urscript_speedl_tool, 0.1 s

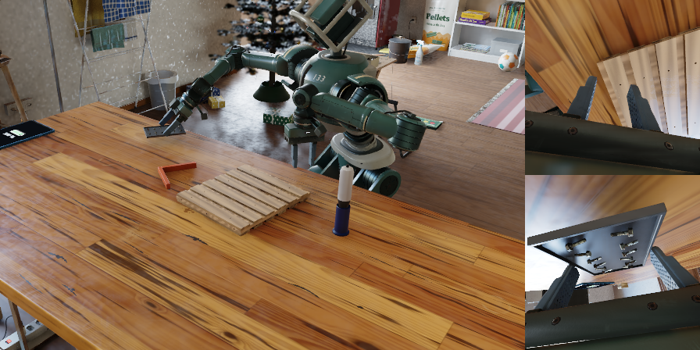R -356 775 1902, -67 71 -23, 31 0 -95, 96. L 137 700 1462, 2 100 0, -97 2 -26, 42. Base. Camera 1592, 1 45 89, 100 -2 0

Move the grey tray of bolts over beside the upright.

speedl(in_tool([0.122, 0.154, -0.087, -0.09, -0.01, -0.12]), a=5) # right
rq_move(56) # right
speedl(in_tool([0.000, 0.000, 0.000, 0.00, 0.00, 0.00]), a=5) # left
rq_move(157) # left
set_base([0.000, 0.000, 0.00])
